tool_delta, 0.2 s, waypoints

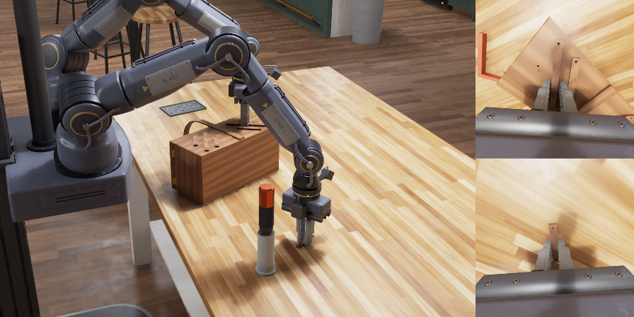R 158 901 1404, 0 100 0, 81 0 -59, 10. L 15 746 1785, 0 100 0, -14 0 -99, 15. Base. Camera 1673, 0 44 90, 100 1 0

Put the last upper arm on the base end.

R500500480500500500490 L500500485500501500502 B500501500
